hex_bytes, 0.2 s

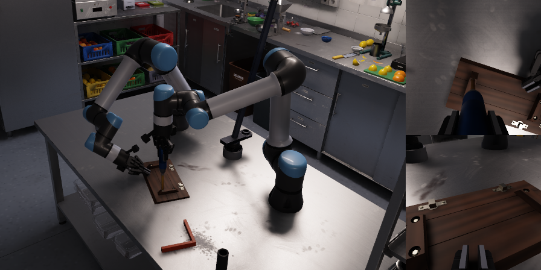R -208 1099 1555, 85 52 -3, -3 0 -100, 10. L -117 915 1427, 0 100 0, -62 0 79, 32. Camera 1892, 3 50 87, 100 -5 0

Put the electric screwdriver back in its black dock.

800800800800800800E1F8137FF79E800800800BC5
